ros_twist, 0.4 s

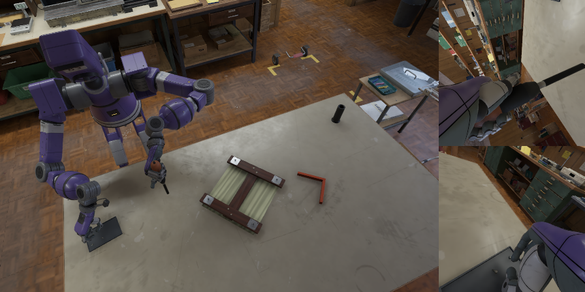R 570 -207 39, 8 6 -99, 62 -78 1, 4, tips 18 33 106, 18 61 108, 7 44 74, -10 40 66. L 623 164 313, 85 41 -34, -40 91 9, 0, tips 65 -96 79, 21 -30 72, 5 -26 64, -11 -25 57. Base. Camera 1136 202 1119, -58 19 -79, 37 93 -5

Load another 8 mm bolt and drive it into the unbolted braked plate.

right_twist: {linear: {x: 0.029, y: 0.032, z: -0.055}, angular: {x: 0.00, y: 0.00, z: -0.06}}
right_gripper: {position: 0.000}
right_thumb: {thumb_x: 0.001, thumb_y: 0.018, thumb_z: -0.007}
right_index: {index_x: 0.003, index_y: -0.016, index_z: -0.008}
right_middle: {middle_x: 0.002, middle_y: 0.000, middle_z: -0.007}
right_ring: {ring_x: 0.000, ring_y: 0.000, ring_z: -0.008}
left_twist: {linear: {x: 0.000, y: 0.000, z: 0.000}, angular: {x: 0.00, y: 0.00, z: 0.00}}
left_gripper: {position: 0.000}
left_thumb: {thumb_x: 0.000, thumb_y: 0.000, thumb_z: 0.000}
left_index: {index_x: 0.000, index_y: 0.000, index_z: 0.000}
left_middle: {middle_x: 0.000, middle_y: 0.000, middle_z: 0.000}
left_ring: {ring_x: 0.000, ring_y: 0.000, ring_z: 0.000}
cmd_vel: {linear: {x: 0.000, y: 0.000}, angular: {z: 0.000}}
